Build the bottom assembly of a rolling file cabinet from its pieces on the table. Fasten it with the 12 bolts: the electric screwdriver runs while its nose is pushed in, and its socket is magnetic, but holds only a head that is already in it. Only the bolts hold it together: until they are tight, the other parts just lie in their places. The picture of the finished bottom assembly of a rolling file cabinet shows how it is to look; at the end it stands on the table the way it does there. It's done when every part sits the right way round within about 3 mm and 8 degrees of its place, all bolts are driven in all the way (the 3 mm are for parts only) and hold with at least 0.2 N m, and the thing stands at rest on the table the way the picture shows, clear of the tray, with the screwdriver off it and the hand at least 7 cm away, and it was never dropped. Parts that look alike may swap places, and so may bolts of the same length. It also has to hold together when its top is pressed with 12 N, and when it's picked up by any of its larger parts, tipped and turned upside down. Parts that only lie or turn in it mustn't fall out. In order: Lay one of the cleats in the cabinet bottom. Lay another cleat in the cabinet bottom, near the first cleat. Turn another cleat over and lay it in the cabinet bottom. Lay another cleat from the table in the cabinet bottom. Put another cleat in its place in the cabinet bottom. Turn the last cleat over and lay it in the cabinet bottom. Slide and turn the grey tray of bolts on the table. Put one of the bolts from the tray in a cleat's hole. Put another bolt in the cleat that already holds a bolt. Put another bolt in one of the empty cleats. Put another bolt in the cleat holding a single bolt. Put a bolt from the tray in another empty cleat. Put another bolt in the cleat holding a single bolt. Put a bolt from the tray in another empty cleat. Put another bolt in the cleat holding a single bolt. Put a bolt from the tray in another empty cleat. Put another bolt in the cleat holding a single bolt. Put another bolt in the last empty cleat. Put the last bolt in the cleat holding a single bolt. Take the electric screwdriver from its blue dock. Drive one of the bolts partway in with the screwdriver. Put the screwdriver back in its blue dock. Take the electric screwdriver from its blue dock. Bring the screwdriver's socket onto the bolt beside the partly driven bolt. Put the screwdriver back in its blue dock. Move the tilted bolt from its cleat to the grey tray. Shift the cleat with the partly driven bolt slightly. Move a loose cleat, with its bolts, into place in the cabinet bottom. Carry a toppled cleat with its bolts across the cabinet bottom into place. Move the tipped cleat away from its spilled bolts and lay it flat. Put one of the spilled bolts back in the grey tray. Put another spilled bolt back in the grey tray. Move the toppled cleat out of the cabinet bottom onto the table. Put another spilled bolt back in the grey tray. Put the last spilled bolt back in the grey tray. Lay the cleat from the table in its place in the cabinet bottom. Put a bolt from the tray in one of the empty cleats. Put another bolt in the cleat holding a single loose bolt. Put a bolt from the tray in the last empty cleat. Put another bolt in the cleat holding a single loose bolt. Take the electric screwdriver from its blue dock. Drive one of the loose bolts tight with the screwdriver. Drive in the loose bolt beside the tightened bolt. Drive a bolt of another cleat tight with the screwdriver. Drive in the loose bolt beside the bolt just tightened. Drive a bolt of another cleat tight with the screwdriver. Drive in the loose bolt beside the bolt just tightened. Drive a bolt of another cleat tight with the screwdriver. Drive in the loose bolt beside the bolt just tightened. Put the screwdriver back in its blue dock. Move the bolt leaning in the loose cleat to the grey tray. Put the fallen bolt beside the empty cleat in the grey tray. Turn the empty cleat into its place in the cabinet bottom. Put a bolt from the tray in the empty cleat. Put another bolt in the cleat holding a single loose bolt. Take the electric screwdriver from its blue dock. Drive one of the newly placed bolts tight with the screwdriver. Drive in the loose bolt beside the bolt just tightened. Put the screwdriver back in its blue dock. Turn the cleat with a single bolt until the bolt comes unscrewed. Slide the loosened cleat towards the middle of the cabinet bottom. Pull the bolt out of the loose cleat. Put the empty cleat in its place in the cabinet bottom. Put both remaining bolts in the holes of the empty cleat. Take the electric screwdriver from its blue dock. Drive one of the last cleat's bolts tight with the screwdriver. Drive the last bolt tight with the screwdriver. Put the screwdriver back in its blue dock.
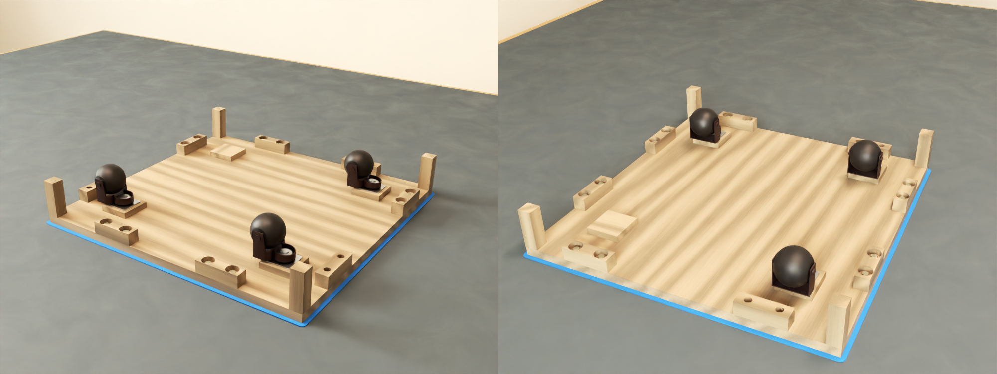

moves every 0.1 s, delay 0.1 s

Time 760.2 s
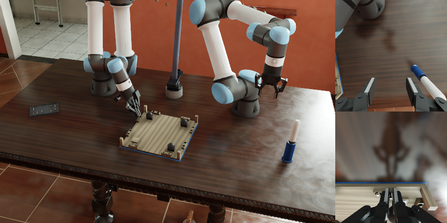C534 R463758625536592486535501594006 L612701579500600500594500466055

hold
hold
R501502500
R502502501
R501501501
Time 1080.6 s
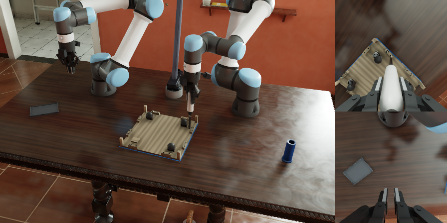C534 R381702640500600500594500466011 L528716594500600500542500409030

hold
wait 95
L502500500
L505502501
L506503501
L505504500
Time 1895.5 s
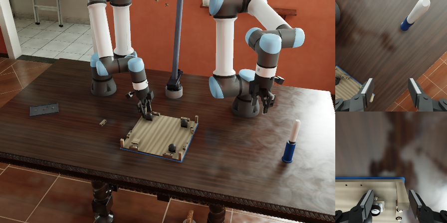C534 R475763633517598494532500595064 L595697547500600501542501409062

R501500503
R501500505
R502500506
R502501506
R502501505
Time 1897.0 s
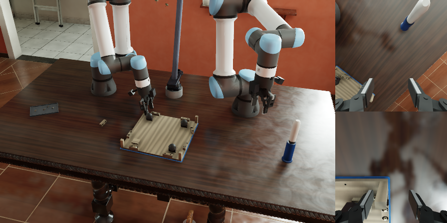C534 R477763640517598494532501595064 L595697547500600501542501409062

hold
hold
hold
hold
hold
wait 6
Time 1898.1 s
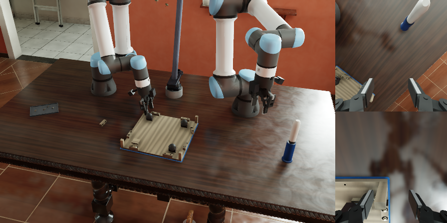C534 R477763640517598494532500595064 L595697547500600501542501409062

hold
hold
hold
hold
hold
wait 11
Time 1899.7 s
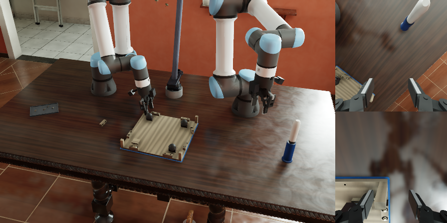C534 R477763640517598494532500595064 L595697547500600501542501409062

hold
hold
hold
hold
hold
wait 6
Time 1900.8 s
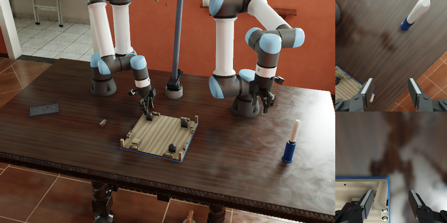C534 R477763640517598494532500595064 L595697547500600501542501409062

hold
hold
hold
hold
hold
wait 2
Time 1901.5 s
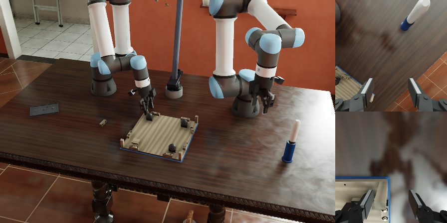C534 R477763640517598494532500595064 L595697547500600501542501409062

hold
hold
hold
hold
hold
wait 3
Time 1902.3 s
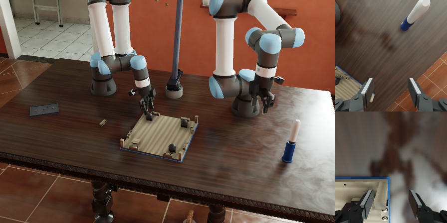C534 R477763640517598494532500595064 L595697547500600501542501409062

hold
R500499500
R499496500
R499494500
R501493500
R504494500
R507495500
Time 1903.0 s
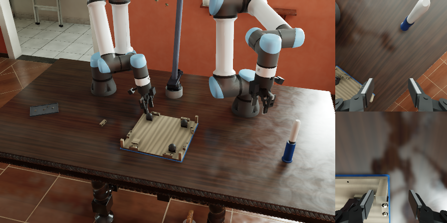C534 R477760640517598494532500595064 L595697547500600501542501409062

R509497500
R510499500
R510502500
R509504499
R506505499
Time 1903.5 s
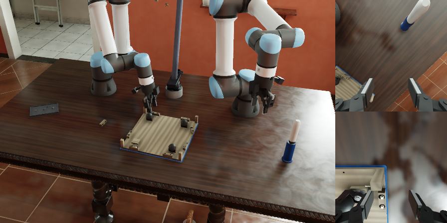C534 R483760640516598494532501595064 L595697547500600501542501409062

R503505500
R502505500
R501505500
R500504500
R500503500
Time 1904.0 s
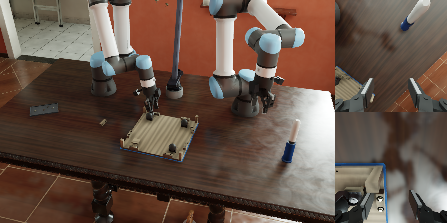C534 R483763640517598494532500595064 L595697547500600501542501409062

hold
hold
hold
hold
hold
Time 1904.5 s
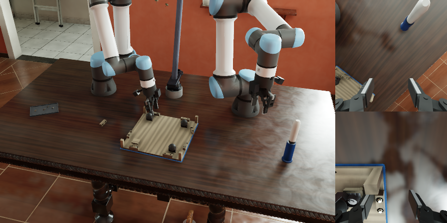C534 R484763640517598494532500595064 L595697547500600501542501409062

hold
hold
hold
hold
hold
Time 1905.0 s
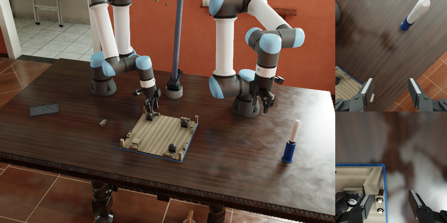C534 R484763640517598494532500595064 L595697547500600501542501409062

hold
hold
hold
hold
hold
